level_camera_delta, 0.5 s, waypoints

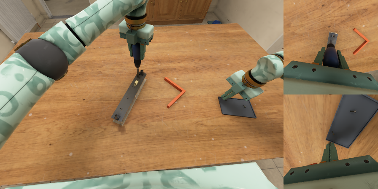R 389 469 292, -14 99 7, 44 13 -89, 2. L -19 324 405, 0 100 1, 91 0 -42, 37. Base. Camera 515, 0 84 54, 100 0 0

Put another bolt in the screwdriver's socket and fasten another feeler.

R392492508521437510498 L500505500500500500490 B500500500
